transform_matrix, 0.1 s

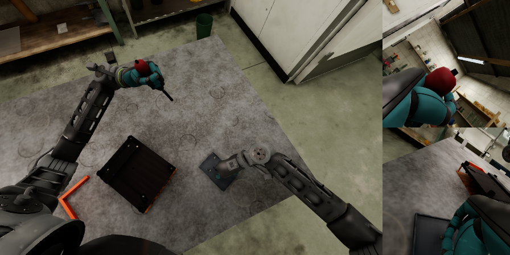R 326 -80 13, -6 2 -100, -66 75 6, 0, tips 18 41 105, 19 53 107, 6 45 63, -10 43 56. L 411 207 371, -52 -84 16, -84 47 -28, 0, tips 35 -65 102, 20 -39 67, 6 -38 67, -10 -35 61. Base. Camera 211 22 737, 33 14 -93, 40 -92 0
right matrix: -0.746 -0.663 -0.063 0.326 -0.665 0.747 0.019 -0.080 0.035 0.055 -0.998 0.013; gripper: 0.000; thumb: 0.018 0.041 0.105; index: 0.019 0.053 0.107; middle: 0.006 0.045 0.063; ring: -0.010 0.043 0.056
left matrix: -0.165 -0.838 -0.520 0.411 0.280 0.466 -0.839 0.207 0.946 -0.284 0.158 0.371; gripper: 0.000; thumb: 0.035 -0.065 0.102; index: 0.020 -0.039 0.067; middle: 0.006 -0.038 0.067; ring: -0.010 -0.035 0.061
base: 0.000 0.000 0.000

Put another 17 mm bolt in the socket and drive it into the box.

right matrix: -0.746 -0.663 -0.062 0.326 -0.665 0.747 0.019 -0.081 0.034 0.055 -0.998 0.026; thumb: 0.019 0.045 0.102; index: 0.020 0.048 0.104; middle: 0.007 0.045 0.063
left matrix: -0.169 -0.837 -0.521 0.411 0.276 0.467 -0.840 0.207 0.946 -0.286 0.152 0.372; thumb: 0.034 -0.066 0.101; index: 0.022 -0.047 0.057; middle: 0.006 -0.045 0.058; ring: -0.010 -0.042 0.055
